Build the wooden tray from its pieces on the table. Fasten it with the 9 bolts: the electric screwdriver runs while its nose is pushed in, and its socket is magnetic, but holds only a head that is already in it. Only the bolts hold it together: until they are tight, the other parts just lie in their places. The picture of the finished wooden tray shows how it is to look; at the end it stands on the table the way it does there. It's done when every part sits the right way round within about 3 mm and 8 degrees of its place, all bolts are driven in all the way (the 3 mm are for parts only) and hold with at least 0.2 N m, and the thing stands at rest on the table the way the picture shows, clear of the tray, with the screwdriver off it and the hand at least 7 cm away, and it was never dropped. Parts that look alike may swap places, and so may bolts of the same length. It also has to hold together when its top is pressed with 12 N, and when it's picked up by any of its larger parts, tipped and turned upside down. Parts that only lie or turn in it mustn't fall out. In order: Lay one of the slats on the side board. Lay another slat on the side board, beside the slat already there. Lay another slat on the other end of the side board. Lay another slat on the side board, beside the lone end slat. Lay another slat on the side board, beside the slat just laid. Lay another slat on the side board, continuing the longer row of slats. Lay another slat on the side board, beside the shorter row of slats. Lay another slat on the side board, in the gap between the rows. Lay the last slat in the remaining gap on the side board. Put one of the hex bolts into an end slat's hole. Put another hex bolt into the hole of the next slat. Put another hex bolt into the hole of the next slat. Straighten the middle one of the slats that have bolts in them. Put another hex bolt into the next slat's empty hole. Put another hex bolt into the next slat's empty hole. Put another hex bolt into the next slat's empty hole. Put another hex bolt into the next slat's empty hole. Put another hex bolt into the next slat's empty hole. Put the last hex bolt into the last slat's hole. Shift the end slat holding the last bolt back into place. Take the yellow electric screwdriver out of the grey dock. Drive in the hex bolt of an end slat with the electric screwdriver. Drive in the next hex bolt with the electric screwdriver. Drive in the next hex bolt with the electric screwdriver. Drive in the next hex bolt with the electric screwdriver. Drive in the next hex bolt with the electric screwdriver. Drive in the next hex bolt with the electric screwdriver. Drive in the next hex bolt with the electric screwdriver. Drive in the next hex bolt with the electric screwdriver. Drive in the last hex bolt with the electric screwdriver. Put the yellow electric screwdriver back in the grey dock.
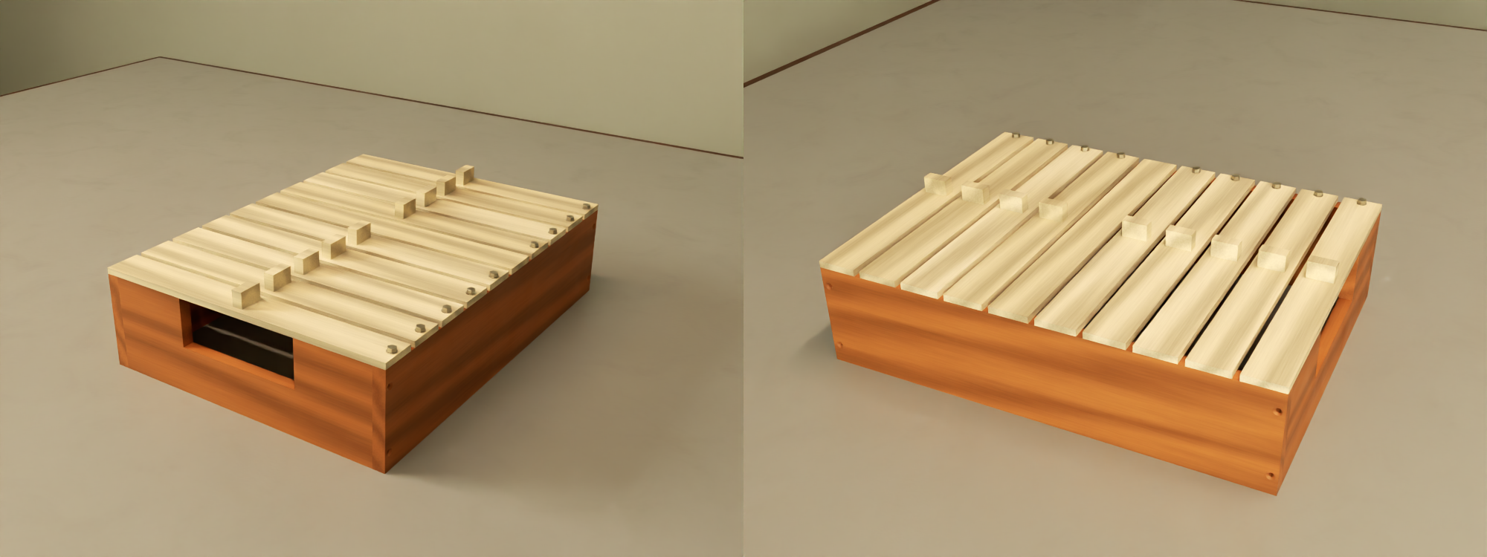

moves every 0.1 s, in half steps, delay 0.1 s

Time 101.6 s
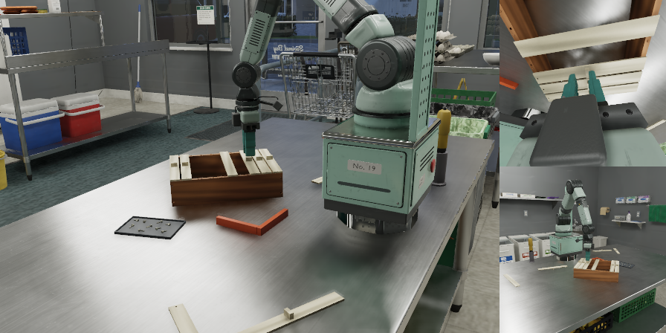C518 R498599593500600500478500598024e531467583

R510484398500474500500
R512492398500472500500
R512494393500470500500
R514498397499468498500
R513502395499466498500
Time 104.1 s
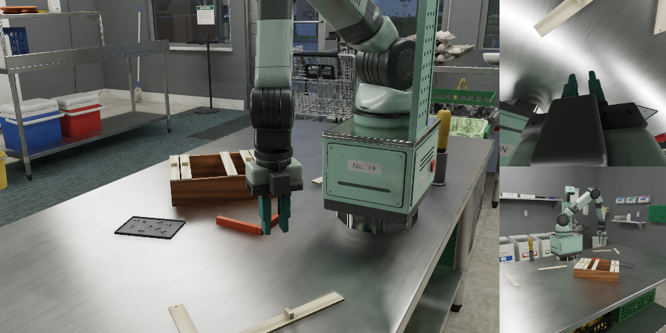C518 R511599459501600501404501471024e522472505

R510520398498472501500
R508534406500474500500
R508546421500476500500
R507558443498480501500
R503560464498486501500
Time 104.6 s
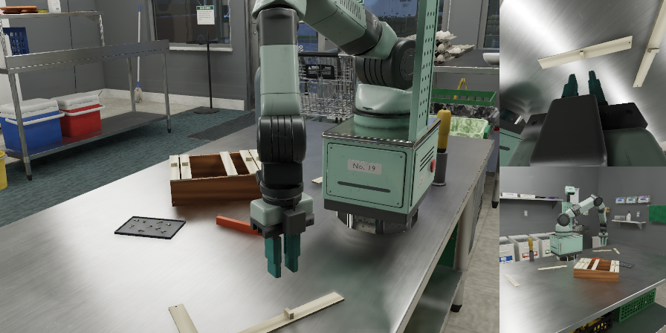C518 R513607436500600501414501449024e520486490

R501554482
R501538493
R501518497
hold
hold
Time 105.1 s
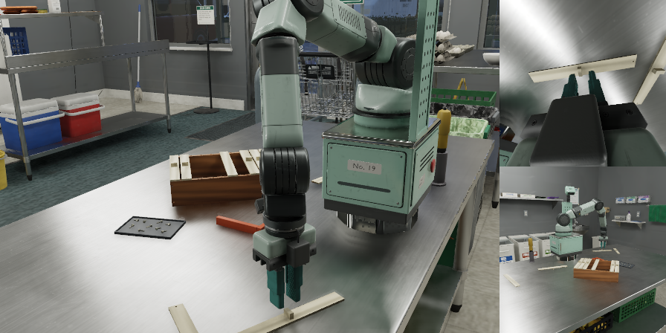C518 R514617432500600501416500445024e519496484

hold
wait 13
R504512500
R512530502
R512536502500502500500
R504532500
